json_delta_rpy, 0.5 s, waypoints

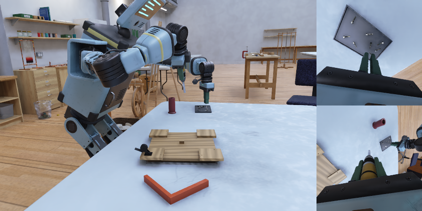R 473 -153 256, -1 54 -84, 1 84 54, 30. L 540 238 41, 0 1 -100, -51 86 0, 7. Base. Camera 694 -1209 385, -30 92 -24, 95 30 -4

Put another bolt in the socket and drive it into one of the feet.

{"right": {"position": {"x": -0.2, "y": 0.0, "z": 0.5}, "grip": 0.00}, "left": {"position": {"x": -14.7, "y": -10.6, "z": -18.1}, "rotation": {"roll": 0.0, "pitch": 0.0, "yaw": 0.9}, "grip": 0.08}, "base": {"forward": 0.0, "left": -0.1, "turn_left": 0.0}}
